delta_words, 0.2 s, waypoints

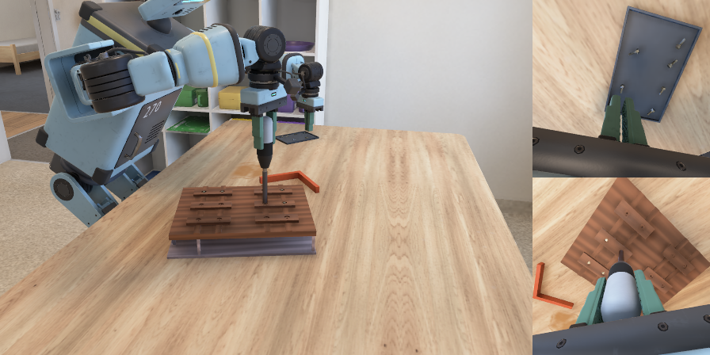R -5 307 968, 0 100 0, -57 0 -82, 36. L 159 481 1679, 0 100 0, -52 0 86, 5. Base. Camera 1286, 0 38 93, 100 1 0

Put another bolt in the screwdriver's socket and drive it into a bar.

R down 4 tipaway 0 close 35 L right 0 open 3 B500500500
